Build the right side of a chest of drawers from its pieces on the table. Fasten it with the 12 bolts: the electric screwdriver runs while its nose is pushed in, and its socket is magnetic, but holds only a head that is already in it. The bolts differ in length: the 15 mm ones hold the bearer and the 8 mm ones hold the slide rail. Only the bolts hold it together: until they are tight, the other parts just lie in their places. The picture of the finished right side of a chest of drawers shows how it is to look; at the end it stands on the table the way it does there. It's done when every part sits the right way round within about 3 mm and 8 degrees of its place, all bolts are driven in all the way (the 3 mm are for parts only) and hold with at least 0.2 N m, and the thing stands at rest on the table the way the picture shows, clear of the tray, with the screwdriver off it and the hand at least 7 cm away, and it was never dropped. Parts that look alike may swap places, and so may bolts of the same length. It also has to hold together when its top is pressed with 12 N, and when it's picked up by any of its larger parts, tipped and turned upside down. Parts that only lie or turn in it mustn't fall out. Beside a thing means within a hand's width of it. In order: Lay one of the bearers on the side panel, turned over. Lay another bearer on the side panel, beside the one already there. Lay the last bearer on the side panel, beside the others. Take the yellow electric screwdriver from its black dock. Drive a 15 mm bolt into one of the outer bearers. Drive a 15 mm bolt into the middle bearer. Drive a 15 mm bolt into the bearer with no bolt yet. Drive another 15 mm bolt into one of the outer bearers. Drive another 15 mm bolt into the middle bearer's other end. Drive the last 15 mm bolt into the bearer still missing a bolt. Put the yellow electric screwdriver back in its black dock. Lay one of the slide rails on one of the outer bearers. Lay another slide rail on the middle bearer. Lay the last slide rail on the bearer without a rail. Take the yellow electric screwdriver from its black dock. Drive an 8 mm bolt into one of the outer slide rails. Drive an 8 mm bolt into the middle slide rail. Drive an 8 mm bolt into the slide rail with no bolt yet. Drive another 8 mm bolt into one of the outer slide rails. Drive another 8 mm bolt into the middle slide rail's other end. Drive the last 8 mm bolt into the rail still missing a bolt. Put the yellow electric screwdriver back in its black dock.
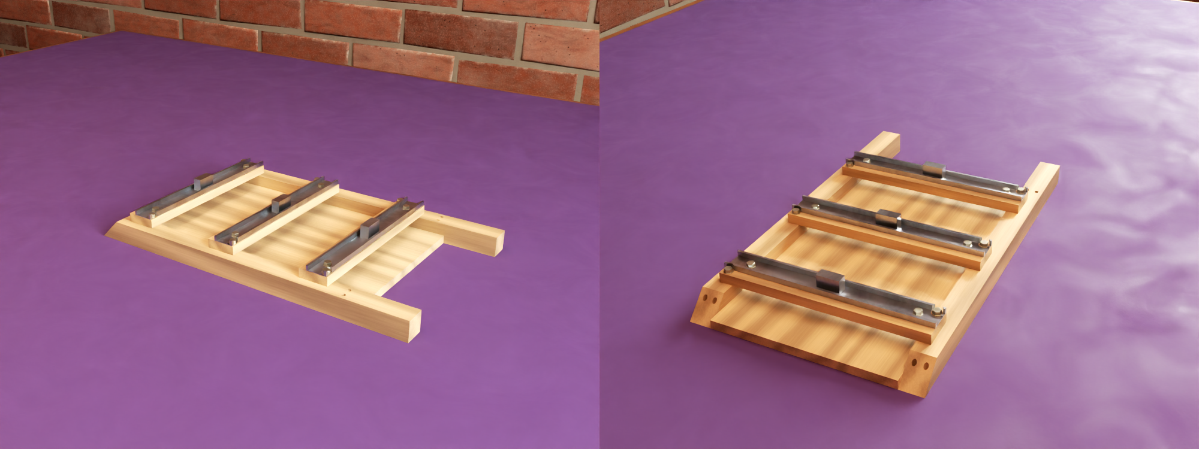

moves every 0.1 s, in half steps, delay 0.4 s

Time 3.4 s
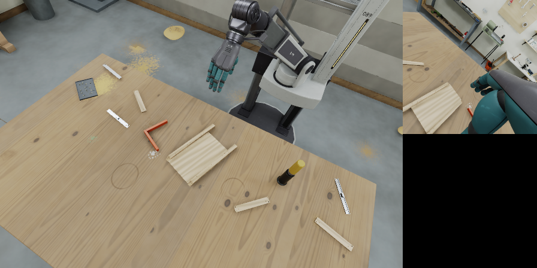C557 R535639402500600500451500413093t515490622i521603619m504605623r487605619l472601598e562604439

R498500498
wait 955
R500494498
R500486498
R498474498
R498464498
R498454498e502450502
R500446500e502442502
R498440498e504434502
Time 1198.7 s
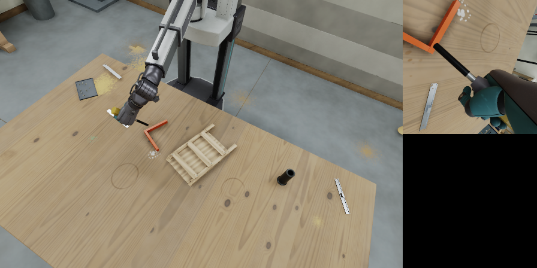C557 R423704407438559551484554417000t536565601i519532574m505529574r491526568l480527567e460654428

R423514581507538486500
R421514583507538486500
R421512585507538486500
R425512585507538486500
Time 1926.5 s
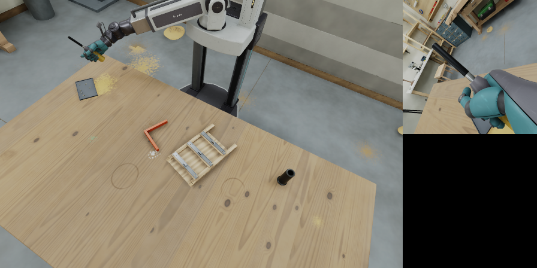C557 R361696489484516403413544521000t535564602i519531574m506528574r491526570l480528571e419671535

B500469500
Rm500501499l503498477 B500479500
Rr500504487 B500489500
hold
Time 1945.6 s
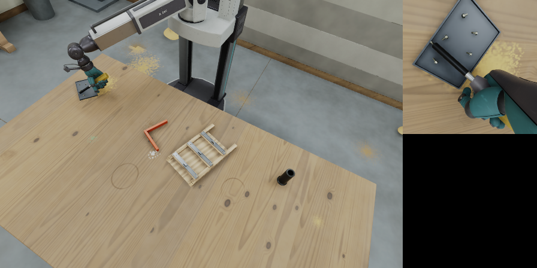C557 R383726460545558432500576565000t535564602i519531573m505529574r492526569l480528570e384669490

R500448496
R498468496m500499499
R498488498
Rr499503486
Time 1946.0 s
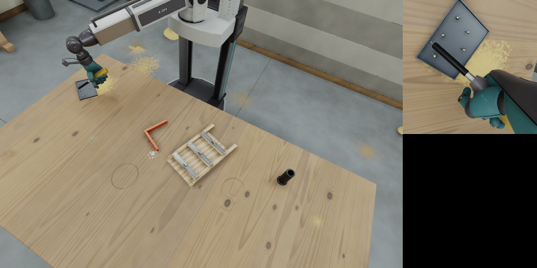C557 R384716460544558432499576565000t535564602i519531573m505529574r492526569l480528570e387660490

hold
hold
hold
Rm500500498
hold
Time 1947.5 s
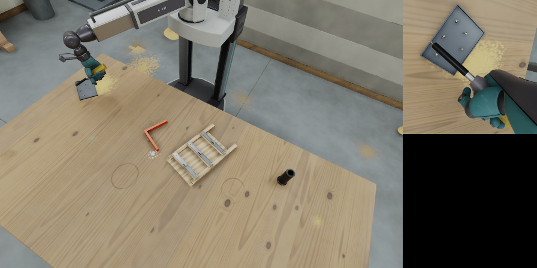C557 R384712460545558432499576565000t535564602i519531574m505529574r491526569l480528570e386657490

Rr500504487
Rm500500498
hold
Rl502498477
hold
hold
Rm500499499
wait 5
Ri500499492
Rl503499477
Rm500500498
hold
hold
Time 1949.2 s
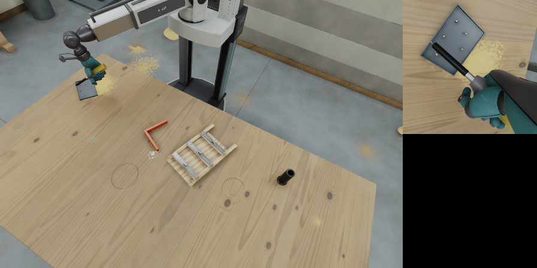C557 R384712460545558432499576565000t535564602i519531573m505528574r492526569l480528570e386657490

hold
Rm501501498
hold
hold
Rm500500499
hold
Rl502498477
hold
Rm499500499
hold
Rr499503486
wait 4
Rm501500498
hold
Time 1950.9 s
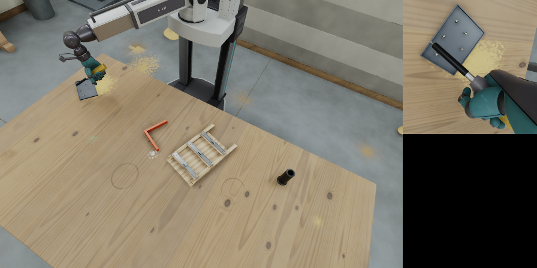C557 R384712460545558432499576565000t535564602i519531573m505529574r491526569l480528570e386657490

hold
Rl503499477
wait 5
Ri501499492
Rm499499499r500504487
hold
hold
hold
hold
Rm500500498l502498477
hold
Rm501501498
hold
hold
hold
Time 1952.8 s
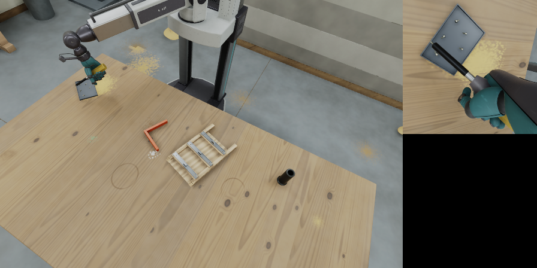C557 R384712460545558432499576565000t535564602i519531573m505528574r492526569l480528570e386657490

Rm500500499
hold
hold
hold
Rl503499477
Ri500500492
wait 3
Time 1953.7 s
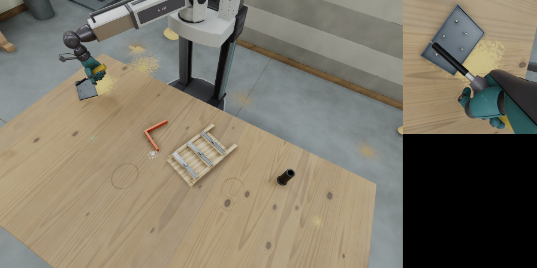C557 R384712460545558432499576565000t535564602i519532573m505529574r491526569l480528570e386657490

hold
hold
Ri501499492
hold
hold
Rm499500499l502498477
Rr499503486
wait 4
Rm501499498
hold
hold
hold
Ri500498492m500500499
hold
hold
Rl503499477
hold
Rm500501499
hold
Rr500504487
hold
hold
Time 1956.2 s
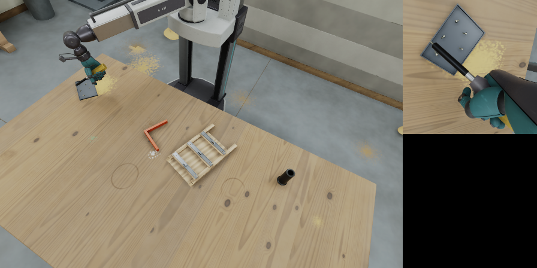C557 R384712460545558432499576565000t535564602i519531573m506529574r492526569l480528570e386657490

hold
hold
Rm500500498
hold
hold
hold
hold
Ri501499492l502498477
hold
hold
hold
hold
Rm500499498
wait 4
Ri500499492m500500499l503499477
hold
hold
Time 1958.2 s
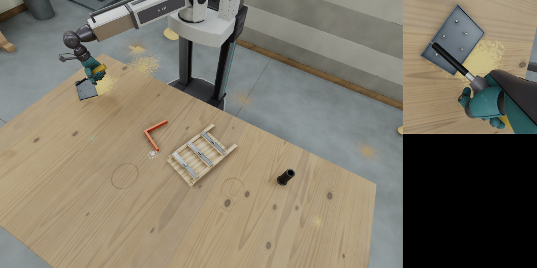C557 R384712460545558432499576565000t535564602i519531573m506528574r492526569l480528570e386657490

hold
hold
hold
hold
Rm500501499
Rr499503486
hold
hold
Rl502498477
Rm500500498
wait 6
Ri501499493
Rm500499498
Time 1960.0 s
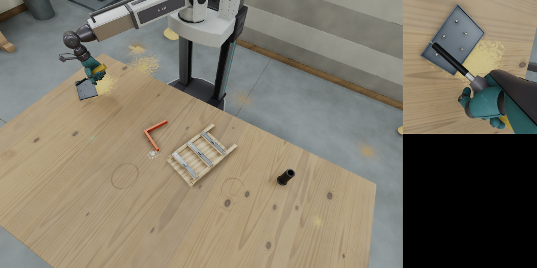C557 R384712460545558432499576565000t535564602i519531573m505529574r491526569l480528570e386657490

Rl503499477
hold
Rr500504487
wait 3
Rm500500499
hold
R509496489502494506500
R530492466505482518500
R549486443508470528500
R560484430508460534500
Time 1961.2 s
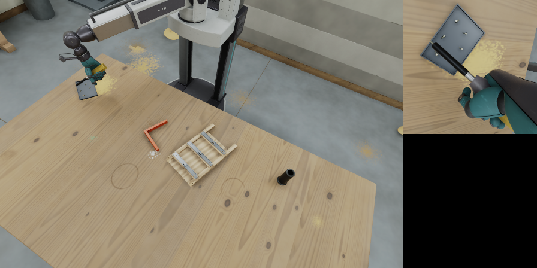C557 R384712460545558432499576565000t535564602i519531574m505529574r492526569l480528570e386657490

R566482424510454537500
R571482422510450539500
R571480422510448539500m500501498
R572480424510446539500
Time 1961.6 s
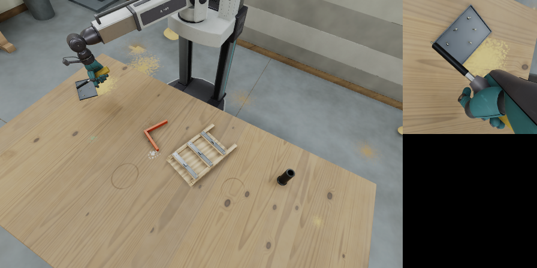C557 R393710450546568444474571565000t535564602i519531574m505529574r492526569l480528570e400652478

R571480422512446539500
R571482422512446537500
R571484420512444535500l502498477
R570486424512444535500
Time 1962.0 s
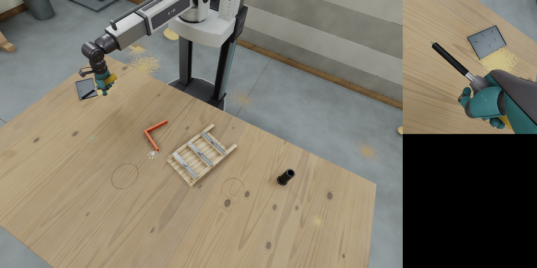C557 R408707435541585467432553551000t535564602i519531574m505529574r492526569l480528570e424647459

R568486426512444535500m500500499r499503486
R570484428512446535500i500500492
R570484430512444535500
R570486430514444535500
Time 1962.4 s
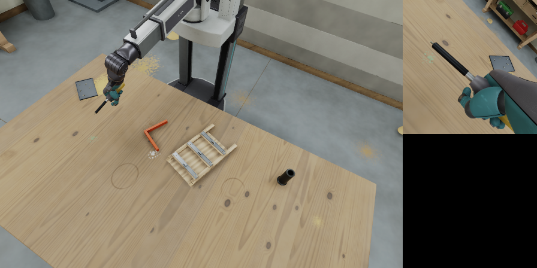C557 R423704419526596490406527521000t535564602i519531574m505529574r492526569l480528570e447646444

R566488432514446535500
R564490430514446535500m501499499r500503486
R562490432514444535500
R564492434514444535500l503499477
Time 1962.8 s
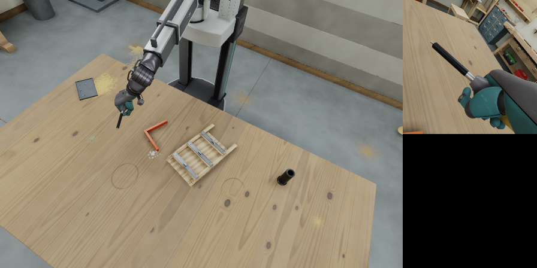C557 R437701404500600506402502482000t535564602i519532573m505529574r491526569l480528570e469648434

R566494436514446535500i501499493
R566494438516446535500t499502499m500500498
R564492438516446537500t498503499
R562490438514446537500m499500498
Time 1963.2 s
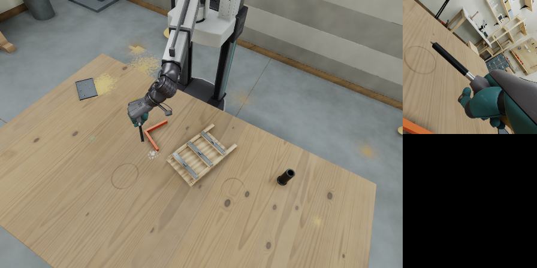C557 R450699390470595512419482444000t535564602i519532573m506528574r492526569l480528570e487652427

R562492438514446537500
R561494440514448539500t498503499
R563494440514448539500
R561494442514448539500t497504499
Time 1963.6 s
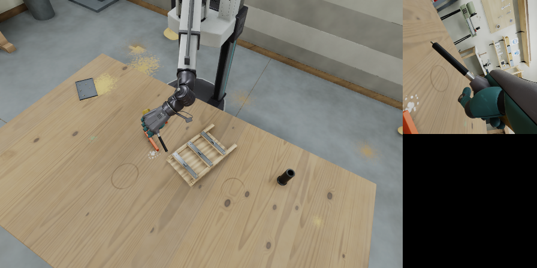C557 R463697376442581505454473415000t535564602i519532573m506529574r492526569l480528570e502658424

R559494442512448541500t497504498
R557496443513448543500r500503486
R555496443512450541500
R553494441510450541500
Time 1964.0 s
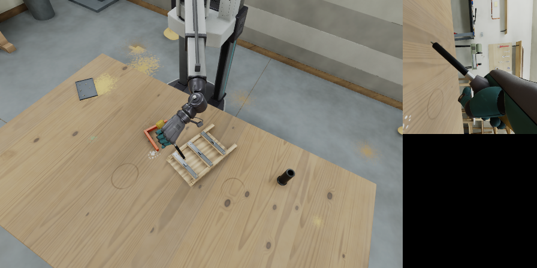C557 R476695363422561488497477403000t535564603i519532573m505529574r492526569l480528570e512663421

R550492439509452542500t498504497m500501499
R549494441509454542500
R543498447508456538500
R535506456506464532500t497504498
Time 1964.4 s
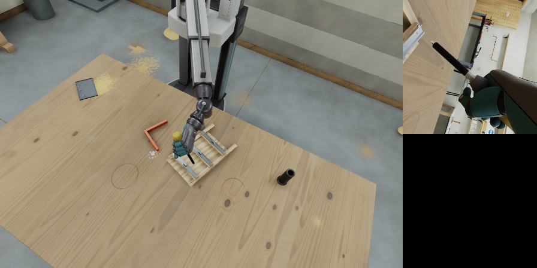C557 R489693349415536462538492408000t535565603i519532573m505529574r492526569l480528570e517668418

R522514469503474522500
R513526481503484514500m501500499
R504526492502490506500
hold
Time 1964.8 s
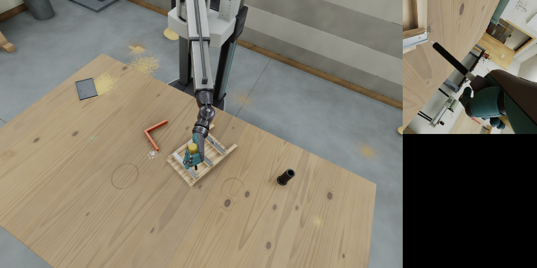C557 R500692337423515438563512423000t535565602i519532573m505529574r492526569l480528569e518672412

R496502500
Ri501498493
Rm500499499
Rt498505498
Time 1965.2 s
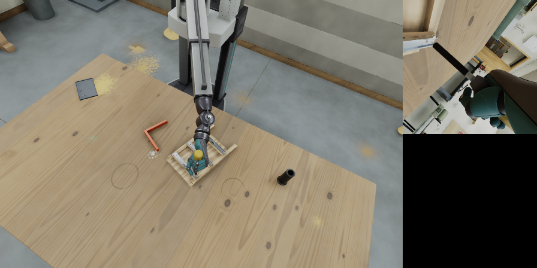C557 R503697334427510432568518429000t534565602i519532573m506529574r492526569l480528569e518676411

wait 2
Rm499500499
Rt498505497
hold
Rt498505496
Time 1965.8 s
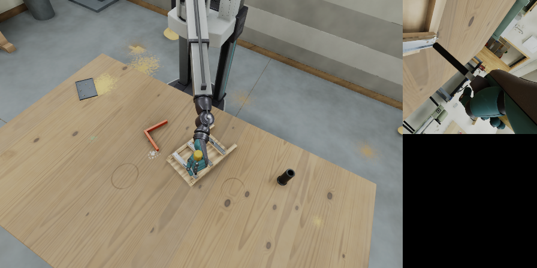C557 R502697334427510432568517429000t534565603i519532574m506528574r492526569l480528569e517676411

hold
hold
Rl503499477
hold
Rm501501499
Rt498504498
hold
hold
Rt498503498r500504487
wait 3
Rm500500498
hold
hold
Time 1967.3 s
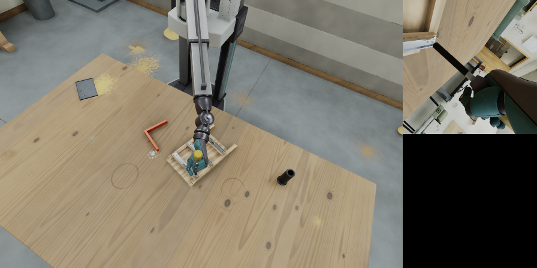C557 R502697334427510432568517429000t534565601i519532574m506529574r492526569l480528569e517676411

Rm499499499
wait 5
Rt499503499m501500499r499503487
hold
hold
Rl503499478
hold
hold
hold
Rt499504497
Ri502497492m500501498
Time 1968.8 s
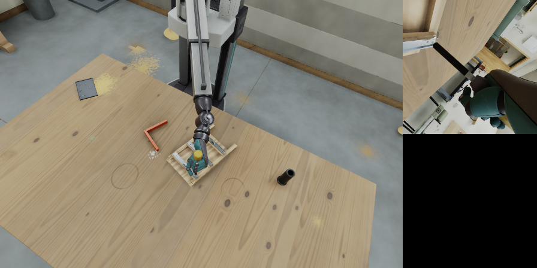C557 R502697334427510432568517429000t536565602i520531574m506529574r491526569l480528569e517676411

hold
Rt498503499
Rt498501500r500504487
Rt498500500i501498492
hold
hold
Ri500498493m499500499
hold
hold
Ri500499493
hold
hold
Rm501499499
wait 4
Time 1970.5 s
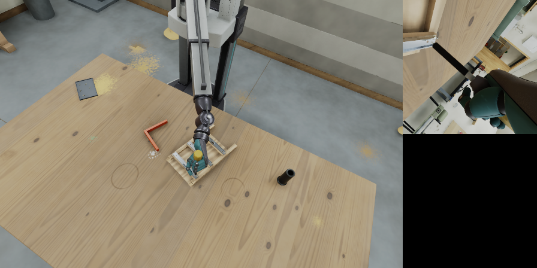C557 R502697334427510432568517429000t535563602i519531573m505529574r492526569l480528569e517676411

Rm500500499
hold
Ri501500493
Rl502499478
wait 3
Rl503499478
Rm500501499
hold
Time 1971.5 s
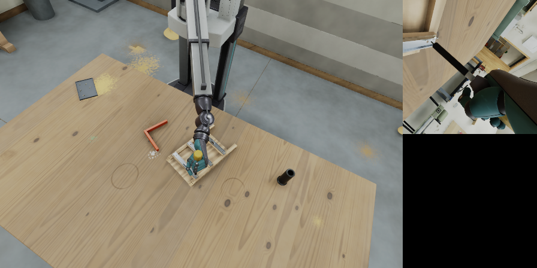C557 R502697334427510432568517429000t535564602i519531573m506529574r492526569l480528569e517676411

hold
hold
Rr500503486
Rm500500498
hold
hold
hold
hold
Ri501499493m499499499
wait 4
Rm501500498
hold
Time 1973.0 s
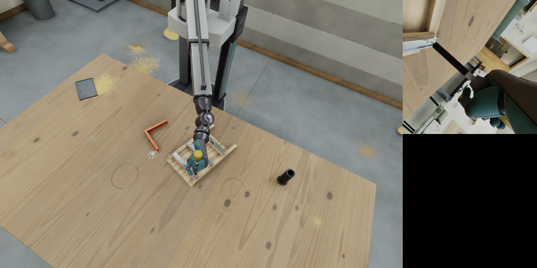C557 R502697334427510432568517429000t535564602i519531573m506529574r492526569l480528569e517676411

hold
hold
hold
hold
Rl503499477
hold
Rm500500499
Rr499504487
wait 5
Ri500499493
hold
hold
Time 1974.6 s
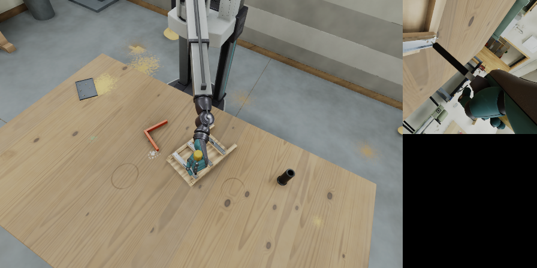C557 R502697334427510432568517429000t535564602i519531573m506529574r491526569l480528569e517676411

hold
Rt499502499
Rt498503499
Rr500503487
Rt498503499i501499494
Rt498503499
hold
Rt498504498
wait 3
Rt497504498
hold
hold
Rm499501499
